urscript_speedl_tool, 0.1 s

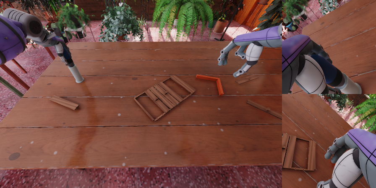R 296 225 305, 0 100 0, -22 0 98, 48, tips 15 15 124, 24 78 125, 6 78 125, -10 40 66. L -384 327 512, 4 100 -1, 24 -2 -97, 52, tips 15 -14 124, 21 -80 125, 4 -81 125, -12 -81 122. Base. Head -1 50. Camera 479, 0 77 64, 100 0 0

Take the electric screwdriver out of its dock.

speedl(in_tool([0.000, 0.000, 0.000, 0.00, 0.00, 0.00]), a=5) # right
rq_move(129) # right
set_thumb([0.000, 0.000, 0.000]) # right
set_index([0.000, 0.000, 0.000]) # right
set_middle([0.000, 0.000, 0.000]) # right
set_ring([0.000, 0.000, 0.000]) # right
speedl(in_tool([0.005, 0.001, 0.021, 0.00, 0.00, 0.00]), a=5) # left
rq_move(117) # left
set_thumb([0.000, 0.000, 0.000]) # left
set_index([0.000, 0.000, 0.000]) # left
set_middle([0.000, 0.000, 0.000]) # left
set_ring([0.000, 0.000, 0.000]) # left
set_base([0.000, 0.000, 0.00])
set_head([0.00, 0.00])
